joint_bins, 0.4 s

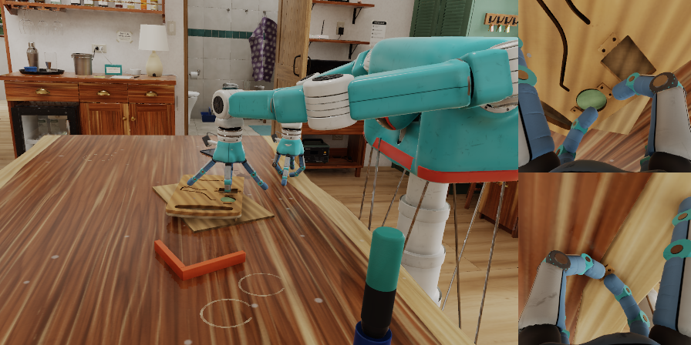R joints 39 64 -59 129 -118 85 90, 315 -274 763, 0 0 -100, -94 34 0, 4, tips 0 -9 111, 88 0 116, 0 9 112, -87 0 116. L joints 83 7 -74 50 -100 82 -37, 520 -25 811, 0 -1 -100, -10 -99 1, 26, tips 0 20 111, 96 0 109, 0 -20 111, -92 0 112. Torso joints 401. Base. Camera 577 951 1166, -13 -94 -30, -99 12 5

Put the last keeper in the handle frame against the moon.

132 129 130 131 133 132 130 0 128 128 128 128 128 128 128 129 129 128 128 128 126 137 131 144 126 132 140 53 128 128 128 128 128 128 128 128 128 128 128 128 127 128 128 128
